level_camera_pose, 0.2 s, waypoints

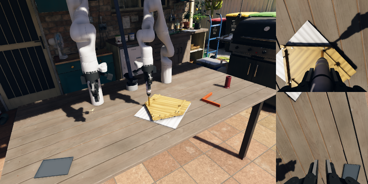R -239 391 731, 0 100 0, 16 0 -99, 14. L 35 459 978, 1 100 -1, -24 1 97, 32. Camera 641, -3 46 89, 100 7 0
R440598433500600500516500401014 L509615494501600499476501597032

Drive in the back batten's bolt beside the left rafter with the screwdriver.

R440598433501600501517501401014 L509616495501600499476501597000
